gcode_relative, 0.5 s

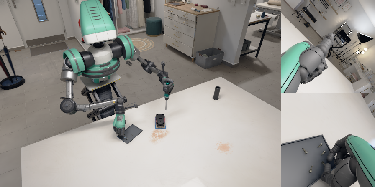R 493 -127 772, 4 -3 -100, 75 -65 5, 0, tips 17 36 106, 19 58 108, 6 43 74, -10 40 66, -21 39 60. L 566 147 1045, 34 -94 0, -94 -34 -3, 0, tips 66 -95 80, 22 -39 69, 5 -36 70, -11 -32 66, -28 -39 72. Base. Camera 1316 -553 1738, -67 47 -58, 60 80 -4

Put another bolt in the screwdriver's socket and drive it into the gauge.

T1 G91 G1 X1.2 Y0.5 Z-9.5 A0.0 B0.2 C0.1 S0.0
